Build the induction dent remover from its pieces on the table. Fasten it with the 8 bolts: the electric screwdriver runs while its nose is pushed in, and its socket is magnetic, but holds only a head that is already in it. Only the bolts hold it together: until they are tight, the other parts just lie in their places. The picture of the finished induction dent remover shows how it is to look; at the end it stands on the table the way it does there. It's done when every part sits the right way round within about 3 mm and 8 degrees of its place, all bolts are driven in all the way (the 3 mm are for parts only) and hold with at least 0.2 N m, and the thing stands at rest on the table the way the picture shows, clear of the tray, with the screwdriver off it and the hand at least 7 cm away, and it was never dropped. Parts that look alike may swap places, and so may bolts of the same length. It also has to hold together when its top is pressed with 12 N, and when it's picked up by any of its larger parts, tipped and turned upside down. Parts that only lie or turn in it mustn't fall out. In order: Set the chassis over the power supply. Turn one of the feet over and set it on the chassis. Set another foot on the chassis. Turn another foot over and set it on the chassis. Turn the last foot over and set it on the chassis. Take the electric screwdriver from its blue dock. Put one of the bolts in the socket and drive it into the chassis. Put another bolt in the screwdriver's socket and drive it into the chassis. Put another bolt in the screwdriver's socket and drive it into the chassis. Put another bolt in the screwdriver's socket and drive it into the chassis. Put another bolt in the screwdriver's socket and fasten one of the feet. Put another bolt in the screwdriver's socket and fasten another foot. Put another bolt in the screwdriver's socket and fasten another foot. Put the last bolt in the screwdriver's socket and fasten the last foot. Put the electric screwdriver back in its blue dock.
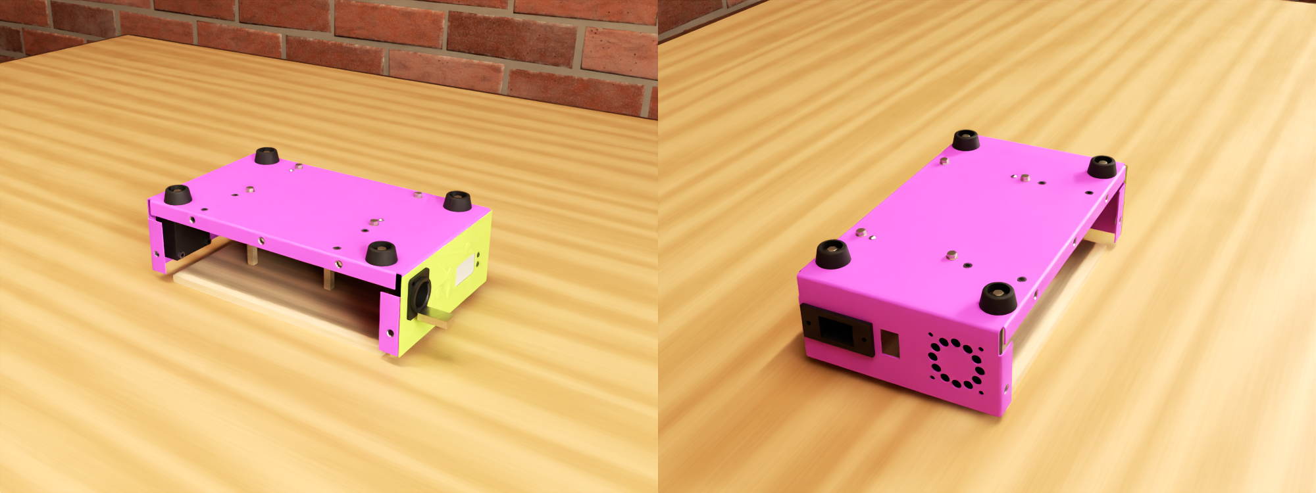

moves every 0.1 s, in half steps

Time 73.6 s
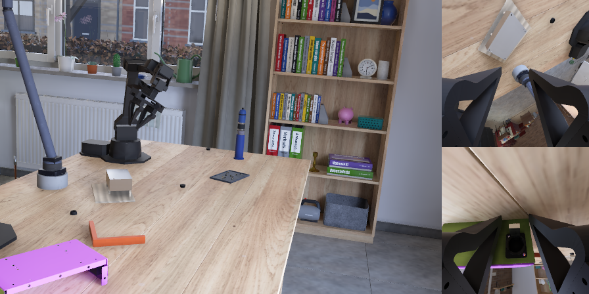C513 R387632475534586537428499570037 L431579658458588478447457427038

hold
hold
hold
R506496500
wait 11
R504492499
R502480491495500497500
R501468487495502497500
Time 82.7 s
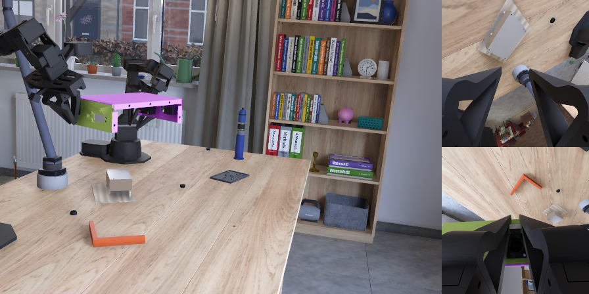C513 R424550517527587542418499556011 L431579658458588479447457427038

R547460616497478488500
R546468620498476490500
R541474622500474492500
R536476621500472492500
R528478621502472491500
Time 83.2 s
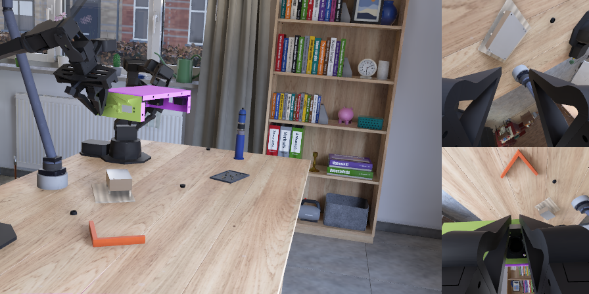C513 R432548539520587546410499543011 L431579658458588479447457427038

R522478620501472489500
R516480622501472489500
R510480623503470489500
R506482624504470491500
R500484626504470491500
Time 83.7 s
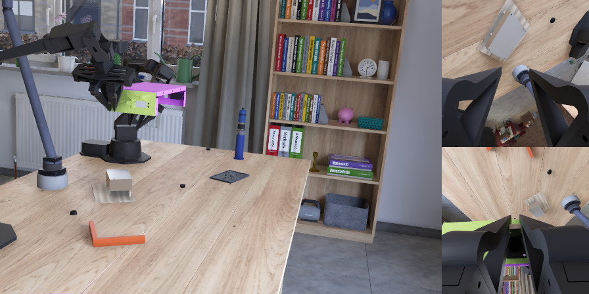C513 R435549562512586549403499525011 L431579658458588479447457427038

R496488625504468491500
R489490622504468491500
R483496622504466491500
R479504621504468493500
R474512618507466494500
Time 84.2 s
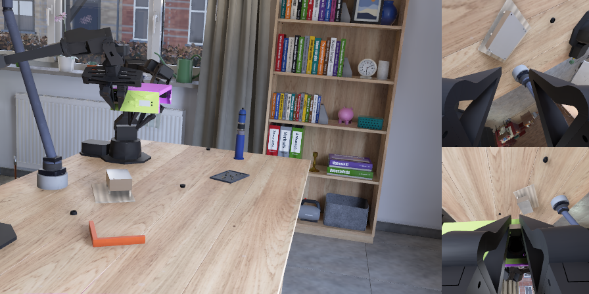C513 R432552584501587550400499503011 L431579658458588479447457427038

R469518615507468494500
R466528612507468496500
R448540637508458498500
R430550658512450499500
R415556674514446499500
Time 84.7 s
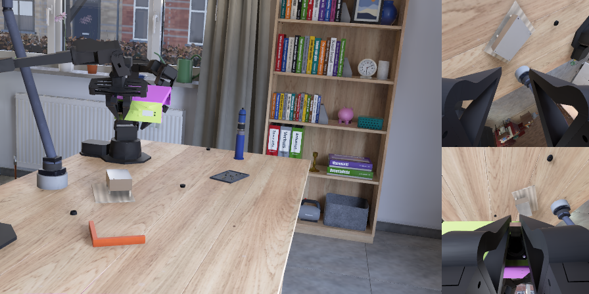C513 R434562591499588547400500497012 L435579661459589479447458426038

R403564683518444500500
R498480500503500495500 L500482498496500499500
hold
L497482497
hold
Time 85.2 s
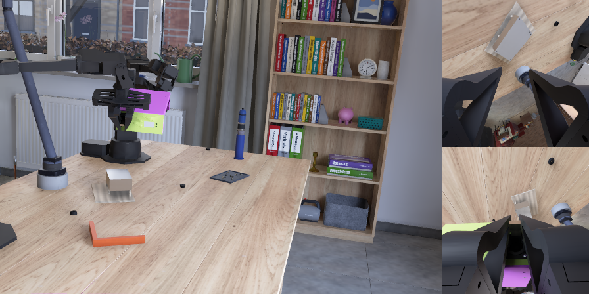C513 R435568592496589545400497497011 L435579661459589480448459426038

L497482495
hold
hold
hold
hold
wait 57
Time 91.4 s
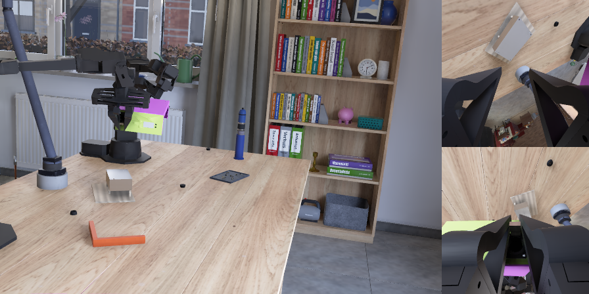C513 R435567591496589545400497497011 L435579661459589479448459426038

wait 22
R497458505507500488500
R493450498506500484500
R493446489506500482500
R493446481505500480500
R495456472503500481500
R495468464502500483500
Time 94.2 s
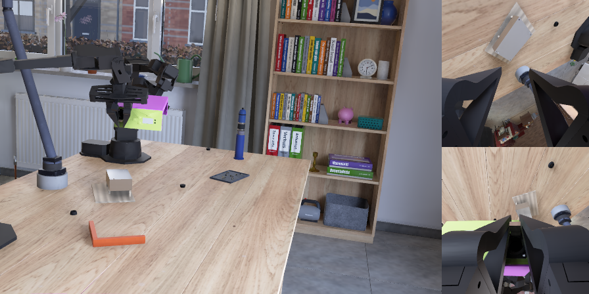C513 R435565589500590544400501496011 L435579661459589479448459426038

R496484460500500484500
R496498460500500484500
R500516467
R502534477503500487500
R504558493503498489500
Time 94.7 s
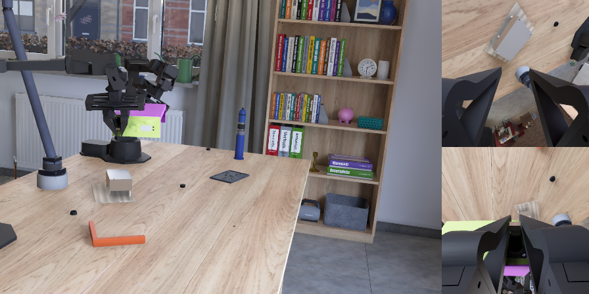C513 R435571582503591542400505496011 L435579661459589479448459426038

R504578509504496493500
R501584520505494495500
R499586529
R496576534505494497500
R495560536
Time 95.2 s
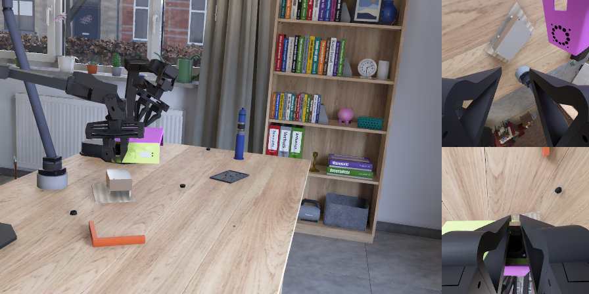C513 R435590583502591541400506493011 L435579661459589479448459426038

R494542532507494494500
R495526530
R498510525
hold
hold
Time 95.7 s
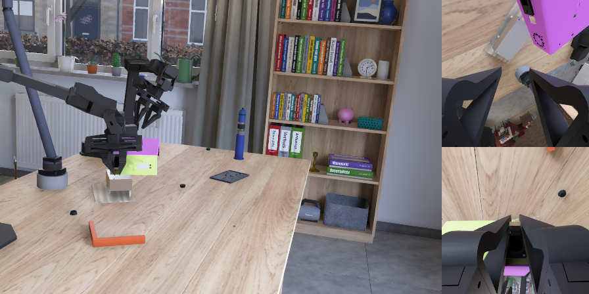C513 R433598587502591542401506491011 L435579661459589479448459426038

R503486512
hold
hold
hold
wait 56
R506480515
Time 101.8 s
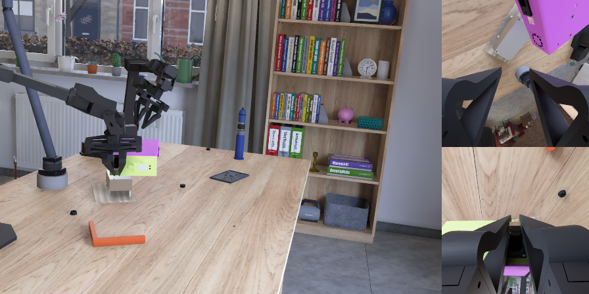C513 R433599587502591542401506491011 L435579661459589479448458426038

R510476522
R512476532506498492500
R511482545506496492500
R508486558506494492500
R503492571505490495500
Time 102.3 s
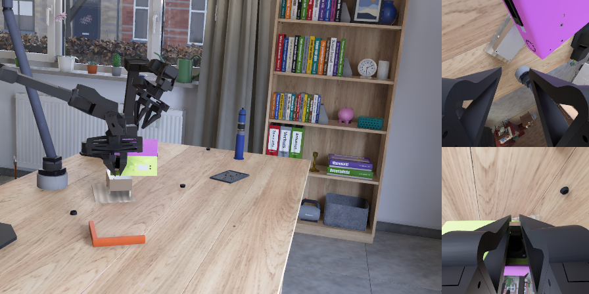C513 R433600591500591542401506488011 L435579661459589479448458426038

R497496585505488497500
R489496596505484497500
R484498601505482497500
R480496602507482496500
R479500596507484496500
